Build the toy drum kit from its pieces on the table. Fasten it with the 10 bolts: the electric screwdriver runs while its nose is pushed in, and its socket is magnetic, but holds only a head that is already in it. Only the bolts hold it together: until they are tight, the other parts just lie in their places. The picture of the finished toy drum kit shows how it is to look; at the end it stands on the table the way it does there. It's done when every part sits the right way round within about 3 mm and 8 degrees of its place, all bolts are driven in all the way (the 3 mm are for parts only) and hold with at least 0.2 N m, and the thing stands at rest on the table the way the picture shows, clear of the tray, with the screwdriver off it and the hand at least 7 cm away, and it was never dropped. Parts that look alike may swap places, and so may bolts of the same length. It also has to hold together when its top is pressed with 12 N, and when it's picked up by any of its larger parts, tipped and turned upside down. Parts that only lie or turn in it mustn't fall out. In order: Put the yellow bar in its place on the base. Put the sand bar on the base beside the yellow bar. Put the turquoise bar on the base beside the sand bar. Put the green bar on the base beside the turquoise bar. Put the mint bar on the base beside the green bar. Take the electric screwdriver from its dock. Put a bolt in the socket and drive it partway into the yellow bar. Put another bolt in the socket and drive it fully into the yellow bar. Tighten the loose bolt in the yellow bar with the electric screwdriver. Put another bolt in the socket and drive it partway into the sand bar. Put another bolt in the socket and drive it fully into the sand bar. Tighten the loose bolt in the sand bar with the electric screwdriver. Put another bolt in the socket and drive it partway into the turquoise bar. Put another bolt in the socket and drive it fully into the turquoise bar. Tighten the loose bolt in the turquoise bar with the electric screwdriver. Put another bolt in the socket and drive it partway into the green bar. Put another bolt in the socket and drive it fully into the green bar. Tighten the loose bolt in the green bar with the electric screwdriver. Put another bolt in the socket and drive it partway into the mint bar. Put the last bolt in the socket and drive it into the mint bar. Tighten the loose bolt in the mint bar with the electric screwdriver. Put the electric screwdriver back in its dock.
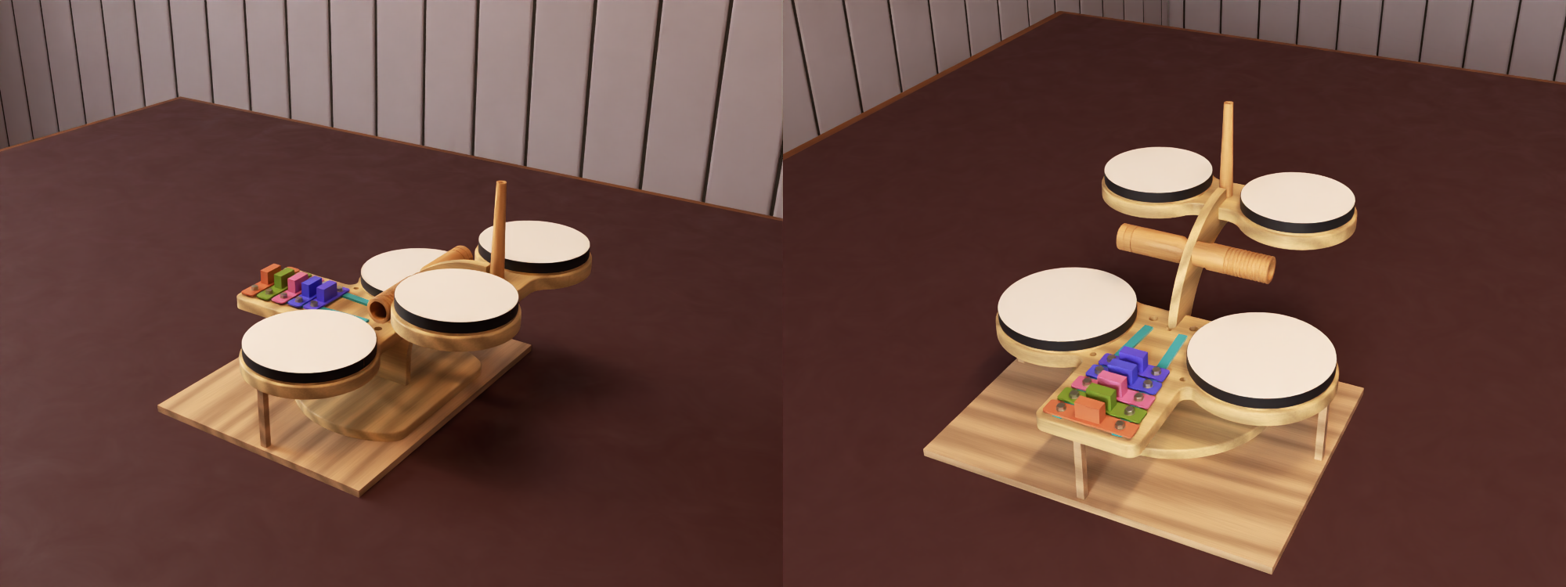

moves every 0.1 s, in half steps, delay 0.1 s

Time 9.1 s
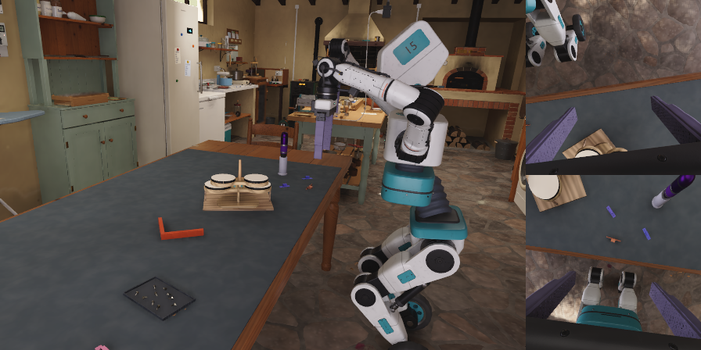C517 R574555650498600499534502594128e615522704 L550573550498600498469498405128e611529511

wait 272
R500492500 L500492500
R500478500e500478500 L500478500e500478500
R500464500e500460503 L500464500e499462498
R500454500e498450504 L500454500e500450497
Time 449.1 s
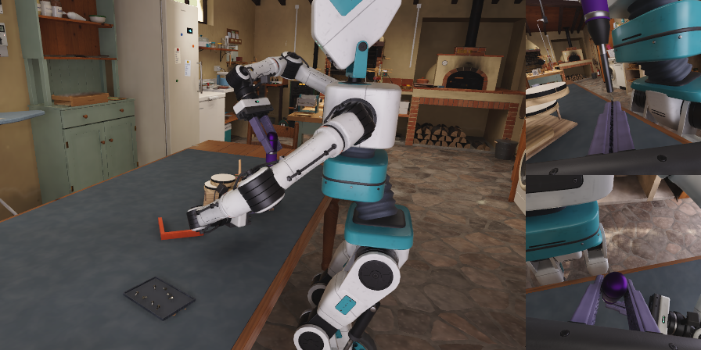C517 R512570539549579462437502422035e525507625 L511616540577507563564499423002e503572450

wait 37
R501502502
R501504502
R501506502
R501508502
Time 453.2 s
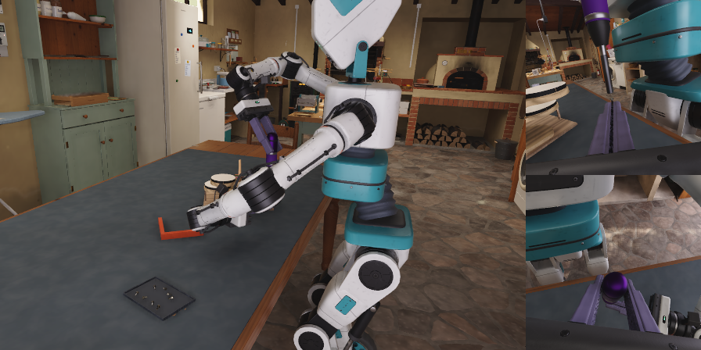C517 R512571539549579462437502422035e525508625 L511616540577507563564499423002e503572450

R501508502
R500504500
R500502500
R497502500
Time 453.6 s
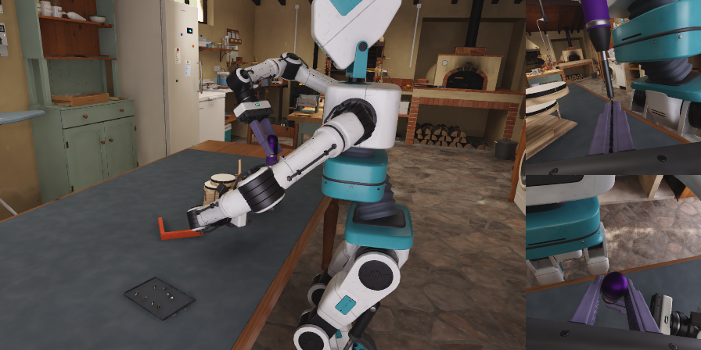C517 R512573539549579462437502422035e524508625 L511616540577507563564499423002e503572450

R499500498500502500500
R500498497500504500500
R502498499500504500500
R501498502500504500500
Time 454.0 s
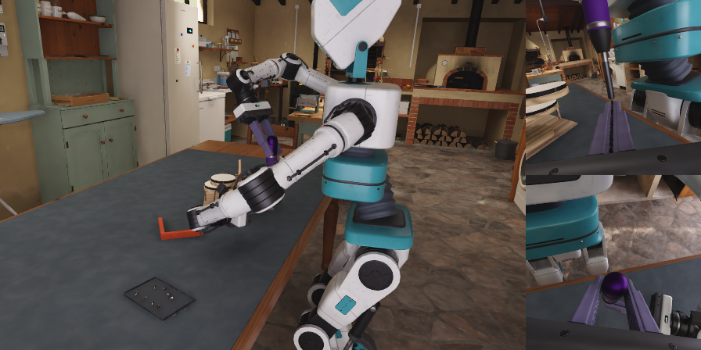C517 R512573539548579461436502424035e525508626 L511616540577507563564499423002e503572450

R501500504
R498500504500498500500
R498500501500492500500
R499500498500490500500
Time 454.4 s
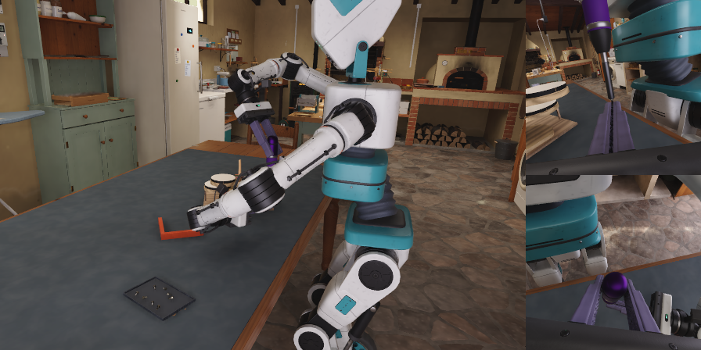C517 R512573539548578461436501423035e524509626 L511616540577507563564499423002e503571450

R500498497500496500500
R502498496500506500500 L500498500
R502498499500514500500
R500500503500518500500
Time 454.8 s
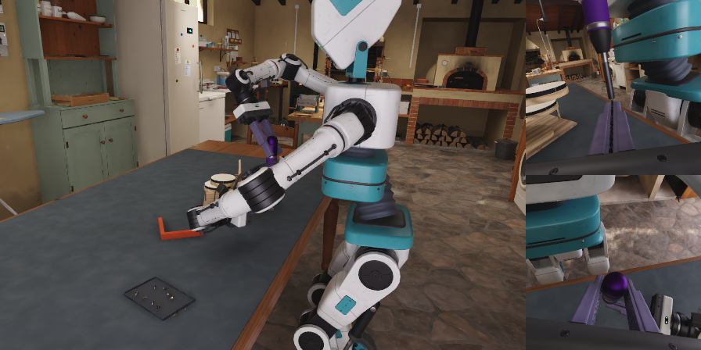C517 R512573539548579461435502424035e525508626 L511616540577507563563499423002e503571450

R500500503500516500500
R498498501500512500500
R497498500502504499500
R500498500502494499500
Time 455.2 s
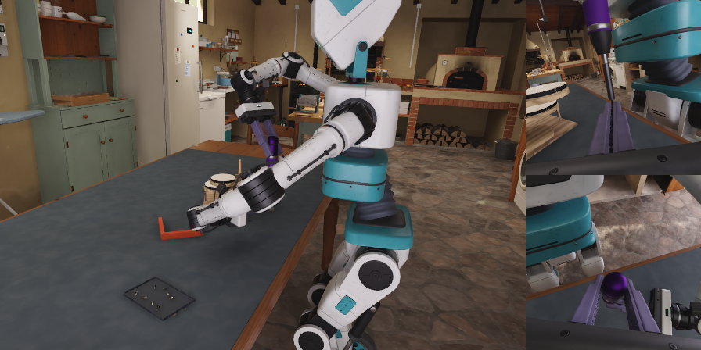C517 R512574539543579456428501431035e526507629 L511615540577507563564499423002e503571450

R500500500500490500500
R501498502500490500500
R501498502
hold
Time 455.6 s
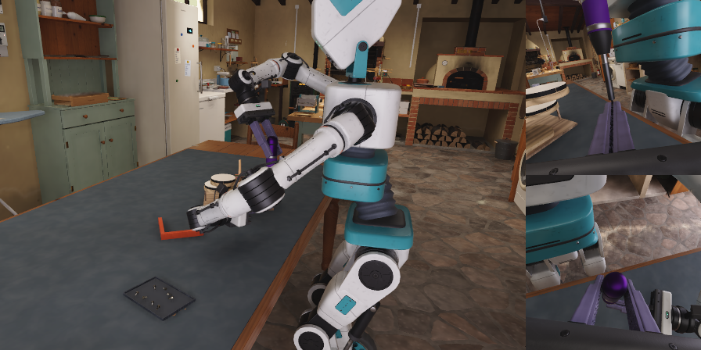C517 R512574539547579459433502426035e525508627 L511615540577507563564499423002e503571450

hold
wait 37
L500502500500500500514
L500500500500500500511
hold
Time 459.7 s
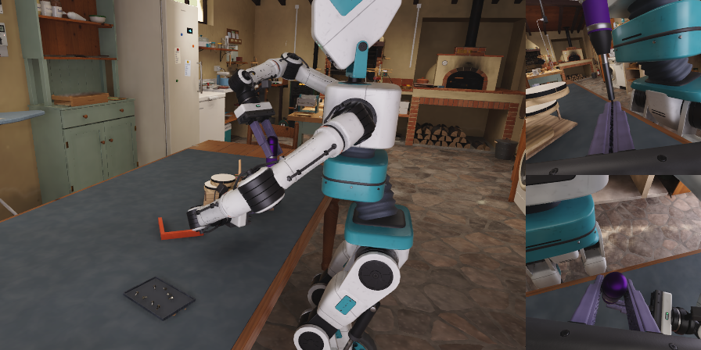C517 R512574539546579459433502426035e525508627 L511616540577507563564499423002e503572450

hold
hold
hold
R500494500 L498502497e506508498
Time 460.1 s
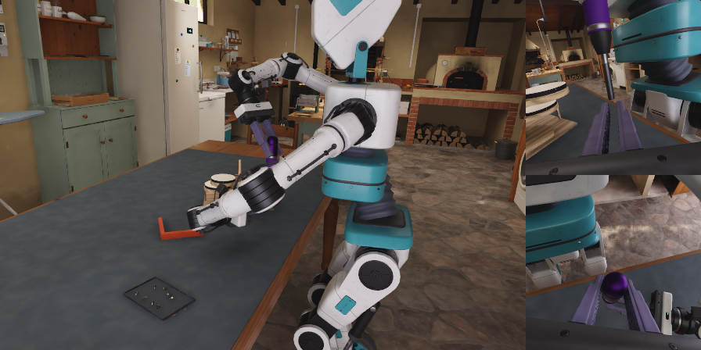C517 R512574539547579459433502426035e525508627 L511616540577507563564499423013e503571450

R498482501 L487504490
R496470511500504500500 L479496488497498502500e509508496
R486458535500512500500 L472474496488496511500e512490479
R477452559498522501500 L470452510478492521500
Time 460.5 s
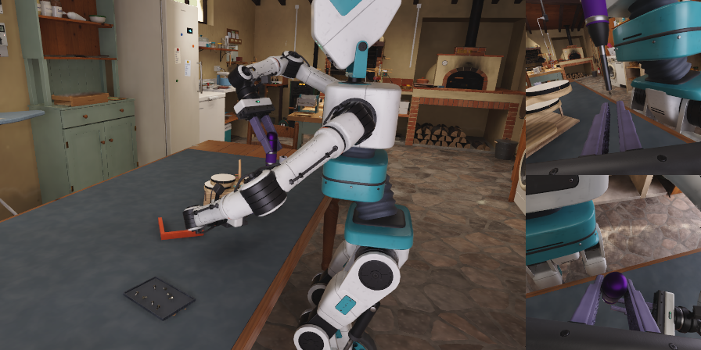C517 R512569541546579459431502428035e526506628 L507615538576510564564498424013e504573450

R468454578498528501500 L469430525471488529500
R464462589500532500500 L471420534467486532500
R462472593502534499500 L469418535465486533500
R459484595500534500500 L466422538463484535500
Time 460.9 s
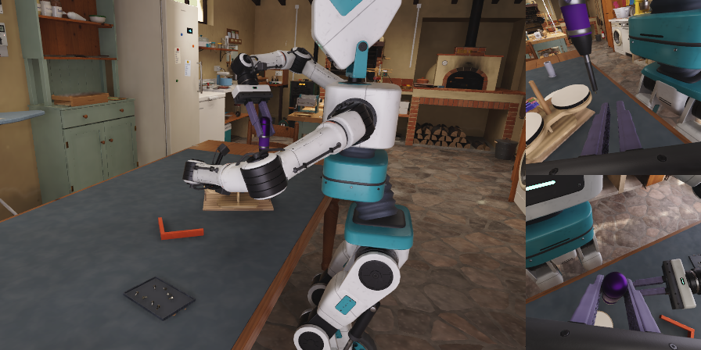C517 R503560561533579448415501448035e538502647 L500597545563545564572497431013e503557442

R459496595500534500500 L461424541461482534500
R460504597500534500500 L457426546457480532500
R460510597500534500500e547506550 L451434551455476530500
R460518597500536500500 L446446558454474529500
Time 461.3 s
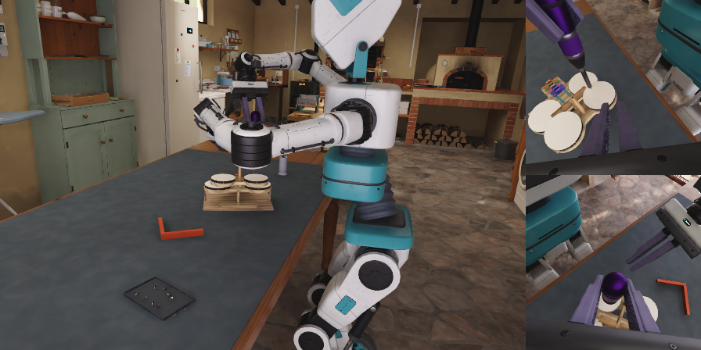C517 R495561582518578441404501472035e548504660 L491581555538577551583496444013e493542451

R462526593502534499500 L442458566456470525500e451406608
R462536590502532499500 L440470574459466523500
R466548585500530500500 L438482578467466517500
R472554573500526500500 L438498581477466509500
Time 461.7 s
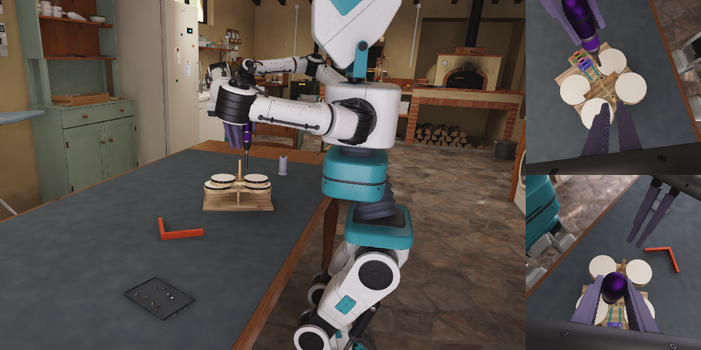C517 R487569602503578438400501496035e556509668 L478574571515594531594497466013e485524477

R479550555500520500500 L439520582486466505500e493478605
R483540535500514500500 L442540580497466502500
R492530516 L447556574507470500500
R498520504 L454572566513474500500
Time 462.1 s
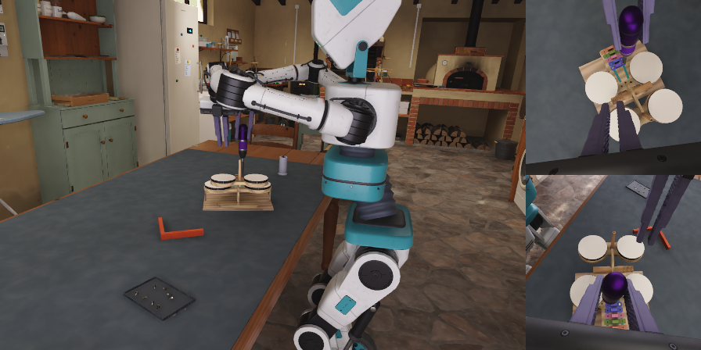C517 R483578610497578438400502507035e558514672 L466580588506596529599497489013e484523497

R500510500 L460584557517478500500
L466590552519480499500
L470594547520482500500e496556511
L474594542518484501500
